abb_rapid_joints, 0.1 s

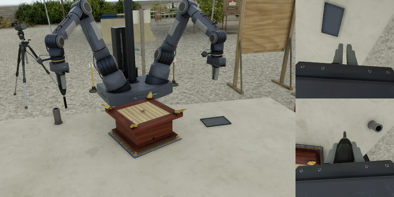R joints 15 -10 -34 108 -20 66 29, 213 -498 271, 0 0 -100, -95 -30 0, 31. L joints -7 22 -15 94 -16 63 85, 465 291 242, 0 -1 -100, -100 10 0, 8. Torso joints 515. Base. Camera 1470 -656 659, -83 42 -37, 47 88 -3
T_ROB_R: MoveAbsJ [15.2,-9.7,-33.8,108.1,-20.0,65.7,28.9], vmax, fine, tool0;
T_ROB_R: g_MoveTo 31.4;
T_ROB_L: MoveAbsJ [-7.4,21.6,-15.4,94.5,-16.0,62.9,84.8], vmax, fine, tool0;
T_ROB_L: g_MoveTo 8.5;
Set_torso [514.8];
Set_base [0.0,0.0,0.0];

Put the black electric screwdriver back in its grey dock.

T_ROB_R: MoveAbsJ [15.2,-9.8,-33.8,107.9,-19.8,66.0,28.8], vmax, fine, tool0;
T_ROB_R: g_MoveTo 21.4;
T_ROB_L: g_MoveTo 9.2;
